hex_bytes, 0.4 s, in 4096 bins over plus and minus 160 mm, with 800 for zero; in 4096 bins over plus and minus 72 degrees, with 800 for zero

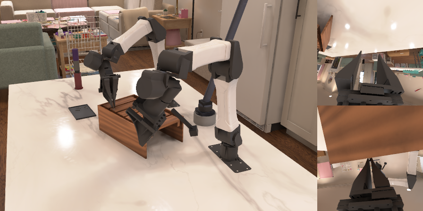R -187 554 1292, 30 49 -82, 94 0 34, 6. L -38 486 882, -56 80 19, -32 -1 -95, 45. Camera 1443, 0 40 92, 100 0 0

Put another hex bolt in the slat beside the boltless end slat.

82E7FF81A7FC803804B80800800800800800800651
